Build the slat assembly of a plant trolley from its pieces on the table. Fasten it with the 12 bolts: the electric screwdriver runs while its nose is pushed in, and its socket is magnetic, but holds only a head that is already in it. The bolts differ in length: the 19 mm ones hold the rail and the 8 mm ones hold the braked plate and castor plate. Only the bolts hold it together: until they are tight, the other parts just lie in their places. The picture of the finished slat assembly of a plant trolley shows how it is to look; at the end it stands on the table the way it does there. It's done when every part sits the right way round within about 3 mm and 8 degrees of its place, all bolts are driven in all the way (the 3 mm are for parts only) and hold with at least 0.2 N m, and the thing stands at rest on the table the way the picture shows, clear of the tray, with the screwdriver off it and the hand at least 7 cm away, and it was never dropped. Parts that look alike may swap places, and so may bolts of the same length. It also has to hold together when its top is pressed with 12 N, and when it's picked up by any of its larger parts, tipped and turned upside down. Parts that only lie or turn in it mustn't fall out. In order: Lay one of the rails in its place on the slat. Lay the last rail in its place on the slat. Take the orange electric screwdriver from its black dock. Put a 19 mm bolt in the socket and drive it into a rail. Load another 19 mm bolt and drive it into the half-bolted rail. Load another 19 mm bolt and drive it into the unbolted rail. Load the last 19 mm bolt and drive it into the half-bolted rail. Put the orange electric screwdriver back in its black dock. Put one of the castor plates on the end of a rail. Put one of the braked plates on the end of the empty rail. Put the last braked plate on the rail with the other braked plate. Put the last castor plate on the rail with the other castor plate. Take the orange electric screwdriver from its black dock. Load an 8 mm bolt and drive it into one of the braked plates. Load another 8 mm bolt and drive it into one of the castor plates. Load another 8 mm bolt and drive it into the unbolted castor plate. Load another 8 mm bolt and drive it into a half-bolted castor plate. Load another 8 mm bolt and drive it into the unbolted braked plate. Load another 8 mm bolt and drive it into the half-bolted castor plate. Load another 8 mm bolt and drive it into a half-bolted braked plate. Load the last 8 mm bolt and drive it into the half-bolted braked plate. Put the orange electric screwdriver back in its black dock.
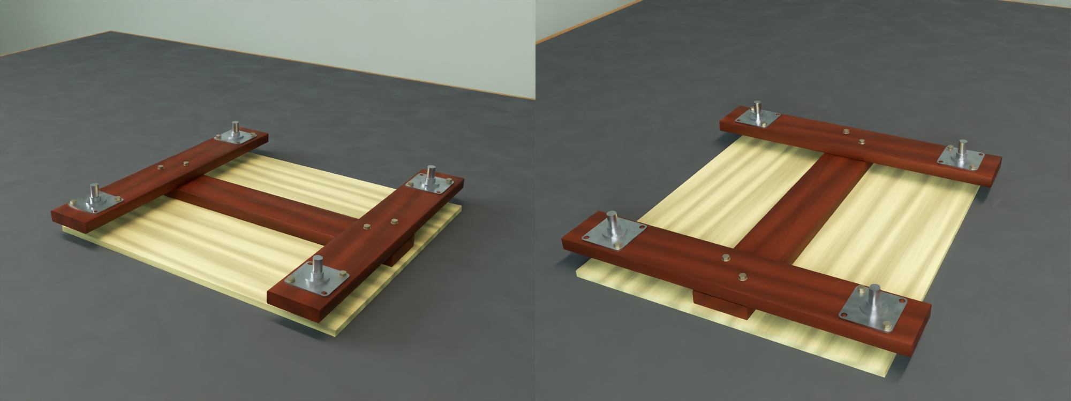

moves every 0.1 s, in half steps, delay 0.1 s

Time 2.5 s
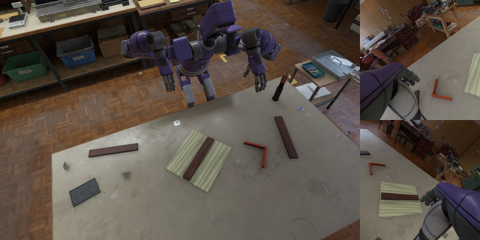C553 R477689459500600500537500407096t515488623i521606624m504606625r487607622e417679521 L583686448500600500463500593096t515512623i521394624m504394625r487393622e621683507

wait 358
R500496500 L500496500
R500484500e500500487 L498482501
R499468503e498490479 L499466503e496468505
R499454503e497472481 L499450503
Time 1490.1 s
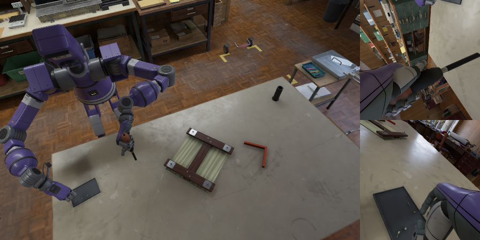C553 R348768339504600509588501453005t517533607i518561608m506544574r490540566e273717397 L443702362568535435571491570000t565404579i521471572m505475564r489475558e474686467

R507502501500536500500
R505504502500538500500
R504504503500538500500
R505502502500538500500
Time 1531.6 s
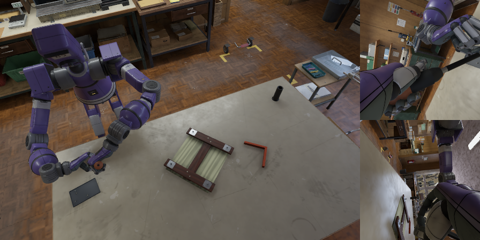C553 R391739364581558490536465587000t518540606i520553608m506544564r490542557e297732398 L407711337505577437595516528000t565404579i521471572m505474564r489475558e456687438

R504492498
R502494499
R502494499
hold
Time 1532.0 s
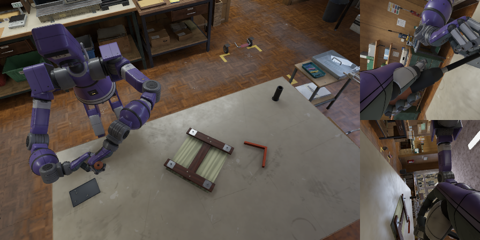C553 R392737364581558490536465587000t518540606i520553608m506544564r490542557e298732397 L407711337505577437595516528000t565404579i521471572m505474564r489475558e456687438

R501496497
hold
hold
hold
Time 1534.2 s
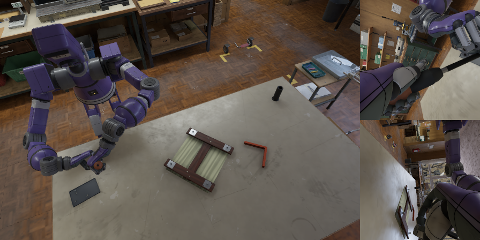C553 R392736363574562475550474583000t519540606i520553608m506544564r490542557e294731398 L408711337519580443591507541000t565404579i521471572m505474564r489475558e456682438

R502496504493516508500 L505498504509482491500
R502494504493516508500 L505496504509482491500
R500498504493518508500 L505500506509482491500
R499498503491518509500 L505500506507482492500
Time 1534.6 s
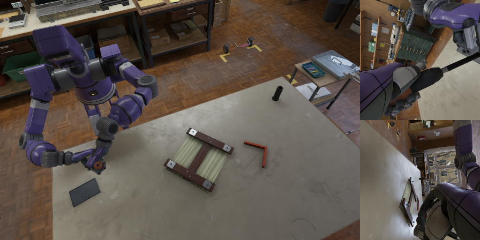C553 R392736363567565464560481578000t518540606i520553608m506544564r490542557e290731398 L410711338529582450586500551000t565405579i521471572m505474564r489475558e454677436

R498498501491516509500 L505498504507482492500
R499498498493516508500 L503498505507482492500
R500500500493516508500 L503500505509484491500
R500500500494514505500 L502498504505488493500
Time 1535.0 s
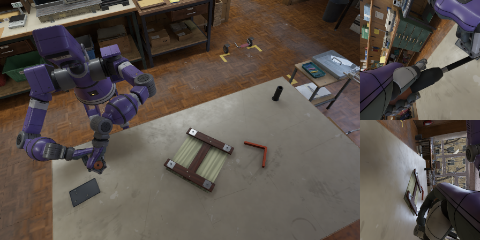C553 R392736362556567451572490569000t518540606i520553608m506544564r490542557e287729398 L412712340542582461577491563000t565404579i521471572m505474564r489475558e451673435

R501500497500500500500 L500498500500500500500
R502500499506488495500 L496500497494512505500
R502500499507484492500 L498498496493516508500
R503500501507482492500 L496498497493518508500
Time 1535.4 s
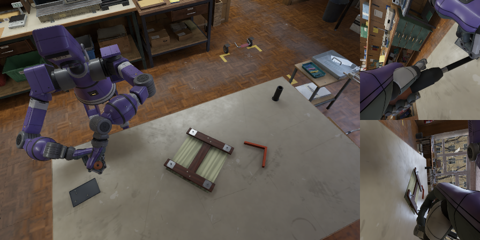C553 R392736362558566452571489570000t518540606i520553608m506544564r490542557e287729398 L411712340541582459579492561000t565404579i521471572m505474564r489475558e451673434

R501498502509482491500 L495498498491518509500
R501498502509482491500 L494500497492518511500
R498498501508482489500 L494500497492518511500e512514510
R496498497506484490500 L495500496492516511500
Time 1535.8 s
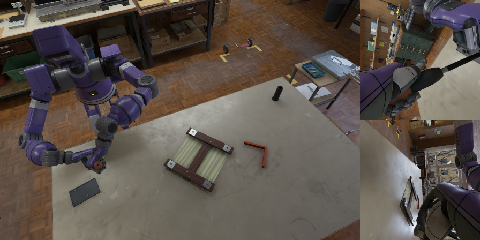C553 R392736363566565463561482577000t518540606i520553608m506544564r490542557e289730398 L410711339531581451586499552000t565404579i521471572m505474564r489475558e454677436

R496500497507484492500 L496498497491516509500
R497502495508482494500 L495500498491516509500
R499502494507482492500 L495498498493516508500
R500502496509484491500 L494500497493518508500
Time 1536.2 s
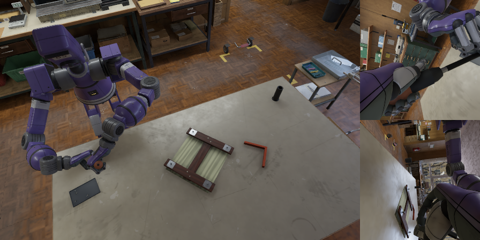C553 R392736363576561477548473584000t518540606i520553608m506544564r490542557e293731398 L408711338517580442591509539000t565404579i521471572m505474564r489475558e456681438

R500502496509484491500 L494498497491518509500
R504502498505484493500 L497498499493516508500
R503500501i500496498 L498498501
R500498500502498499500
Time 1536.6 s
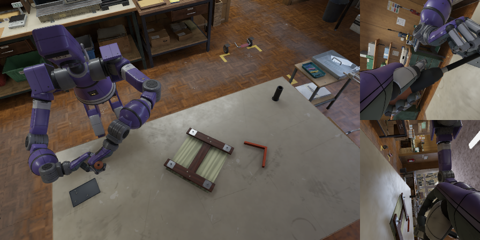C553 R392736363581557488537466587000t518540606i520553608m506544564r490542557e298731396 L407711337506577437595516529000t565404579i521471572m505474564r489475558e457686439

hold
R498498501
R498500501
R498502501t500503499
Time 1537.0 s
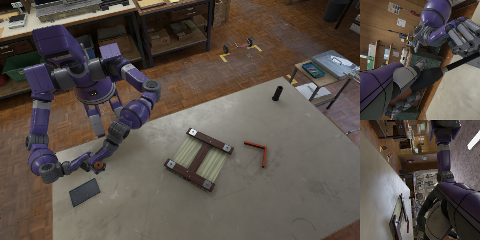C553 R392736363581557489536465587000t518540606i519553608m506544564r490542557e298731396 L407711337505577437595516528000t565404579i521471572m505474564r489475558e457687439

hold
hold
R500500500
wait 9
R500502500t500502499m500500501
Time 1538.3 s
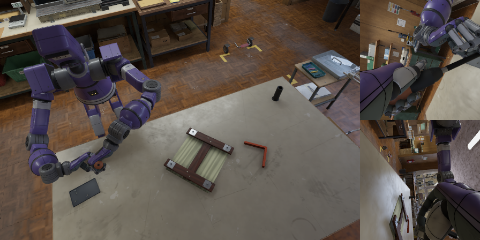C553 R392736363581557489536465587000t518540606i519553608m506544564r490542557e298731396 L407711337505577437595516528000t565404579i521471572m505474564r489475558e457687439

R498504501i501497498r500500501
R497506504
R496508505m500500501
R496510505m500500502r500500501
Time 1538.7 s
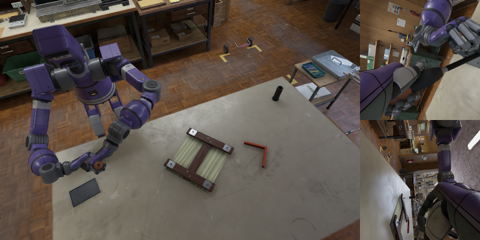C553 R392737363581557489536465587000t517540606i519553608m506544565r490542558e298732397 L407711337505577436595516528000t565404579i521471572m505474564r489475558e457687439

R496510505t501501499
R497506504t501502499r500499501
R497504504i500499500r500499501
Rt500502499
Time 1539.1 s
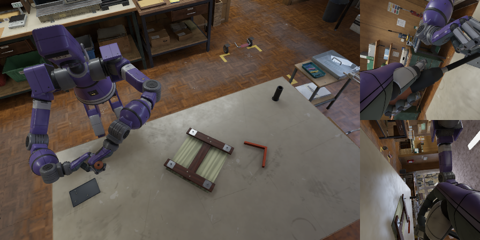C553 R391739364581557489536465587000t518541606i520551607m506544566r490542559e297733398 L407711337505577436595516527000t565404579i521471572m505474564r489475558e457687439

hold
Ri500498499
hold
hold
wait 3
